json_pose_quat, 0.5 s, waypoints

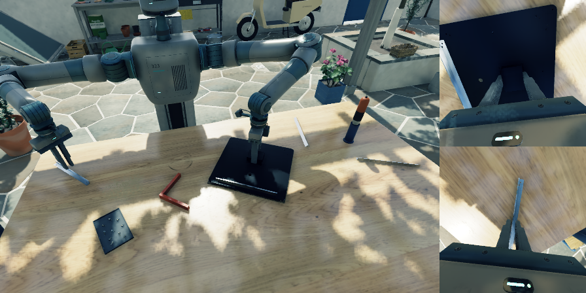R 367 -492 50, 0 0 -100, 70 -72 0, 13. L 514 302 39, 1 1 -100, -83 56 0, 55. Base. Camera 1226 -19 743, -75 17 -64, 24 97 -3
{"right": {"position": [0.367, -0.492, 0.050], "rotation": [0.000, -0.927, -0.376, 0.000], "gripper": 0.013}, "left": {"position": [0.514, 0.302, 0.039], "rotation": [0.006, -0.471, 0.882, 0.004], "gripper": 0.055}, "base": [0.000, 0.000, 0.000]}

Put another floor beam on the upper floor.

{"right": {"position": [0.366, -0.493, 0.018], "rotation": [0.000, -0.926, -0.377, 0.000]}, "left": {"position": [0.515, 0.301, 0.035], "gripper": 0.045}}
